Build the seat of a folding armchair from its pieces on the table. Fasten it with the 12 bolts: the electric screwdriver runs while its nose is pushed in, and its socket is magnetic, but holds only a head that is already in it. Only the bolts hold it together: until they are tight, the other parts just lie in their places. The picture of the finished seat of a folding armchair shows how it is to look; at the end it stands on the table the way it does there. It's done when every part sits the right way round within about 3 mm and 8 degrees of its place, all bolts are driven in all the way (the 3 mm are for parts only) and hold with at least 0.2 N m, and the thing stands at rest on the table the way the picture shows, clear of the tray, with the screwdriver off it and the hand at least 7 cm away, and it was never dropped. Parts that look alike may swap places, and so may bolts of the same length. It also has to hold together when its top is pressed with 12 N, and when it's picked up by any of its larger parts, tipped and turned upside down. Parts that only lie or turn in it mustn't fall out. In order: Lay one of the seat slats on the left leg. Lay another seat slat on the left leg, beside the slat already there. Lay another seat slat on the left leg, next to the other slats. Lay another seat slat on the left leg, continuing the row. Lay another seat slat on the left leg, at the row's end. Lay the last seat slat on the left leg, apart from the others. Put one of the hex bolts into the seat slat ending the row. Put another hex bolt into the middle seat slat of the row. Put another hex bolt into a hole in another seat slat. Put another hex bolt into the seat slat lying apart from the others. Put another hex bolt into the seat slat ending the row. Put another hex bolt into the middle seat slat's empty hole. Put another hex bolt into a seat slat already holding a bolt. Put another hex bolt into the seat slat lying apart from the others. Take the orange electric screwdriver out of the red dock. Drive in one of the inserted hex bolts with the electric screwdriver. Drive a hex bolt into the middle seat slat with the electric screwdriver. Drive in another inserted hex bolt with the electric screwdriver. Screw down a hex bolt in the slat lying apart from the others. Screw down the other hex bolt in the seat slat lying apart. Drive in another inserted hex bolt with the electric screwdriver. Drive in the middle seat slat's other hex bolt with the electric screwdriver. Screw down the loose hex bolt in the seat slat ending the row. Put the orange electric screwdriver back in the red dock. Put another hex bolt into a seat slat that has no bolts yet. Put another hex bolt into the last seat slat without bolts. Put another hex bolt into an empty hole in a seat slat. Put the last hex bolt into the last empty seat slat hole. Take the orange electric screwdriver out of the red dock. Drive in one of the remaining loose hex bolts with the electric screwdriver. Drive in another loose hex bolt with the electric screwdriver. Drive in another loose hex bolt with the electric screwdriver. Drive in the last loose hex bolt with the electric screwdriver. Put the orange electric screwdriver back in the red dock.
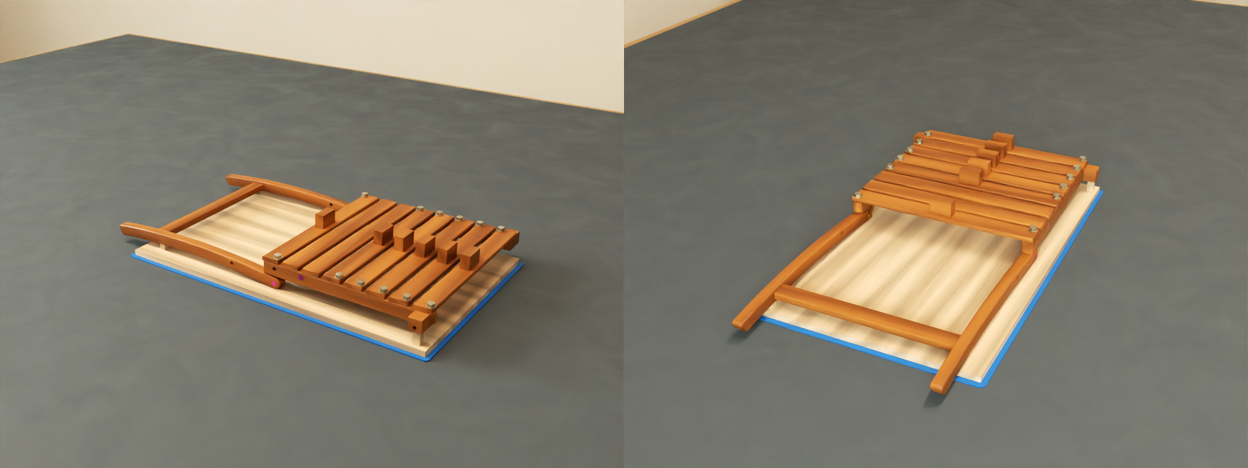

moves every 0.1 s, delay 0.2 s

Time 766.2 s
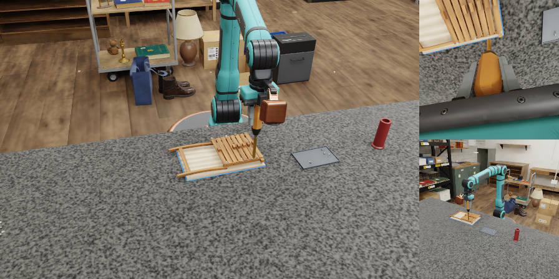C536 R542669501500600499596500527031

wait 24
R499498504
R498500508
R498500509
R499500507
R500501503
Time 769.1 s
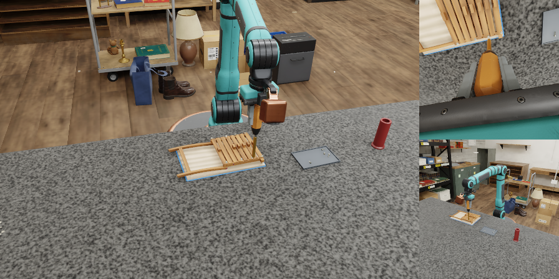C536 R542669503500600499596500527031

R500501502
R500501501
hold
R500499501500506500500
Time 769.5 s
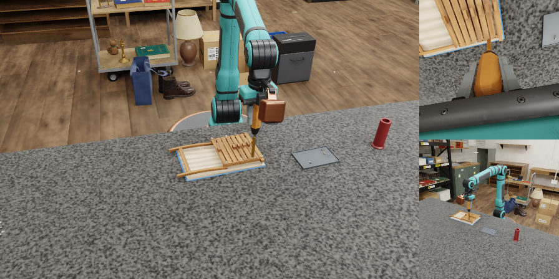C536 R542670504500600500596500527031

R500499501500514500500
R500499501500520500500
R500499501500522500500
R501498501500522499500
